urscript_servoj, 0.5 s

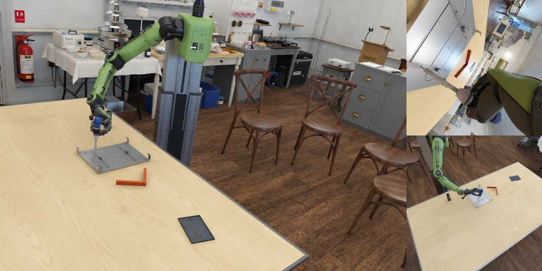R joints -21 50 66 35 -42, 428 -539 910, 86 -47 -19, 45 88 -14, 26, tips 16 29 123, 23 70 125, 6 69 124, -10 43 56. Torso joints 823. Base. Camera 2055 -624 1657, -85 33 -40, 29 94 15
servoj([-0.3737, 0.8754, 1.1564, 0.6173, -0.7354])
rq_move(187)
set_thumb([0.016, 0.029, 0.123])
set_index([0.023, 0.070, 0.125])
set_middle([0.006, 0.069, 0.124])
set_ring([-0.010, 0.043, 0.056])
set_torso([0.823])
set_base([0.000, 0.000, 0.0000])

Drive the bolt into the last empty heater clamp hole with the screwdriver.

servoj([-0.3697, 0.8638, 1.1542, 0.6094, -0.7512])
rq_move(226)
set_thumb([0.017, 0.052, 0.115])
set_index([0.022, 0.057, 0.122])
set_middle([0.006, 0.056, 0.119])
set_base([0.000, 0.000, -0.0002])
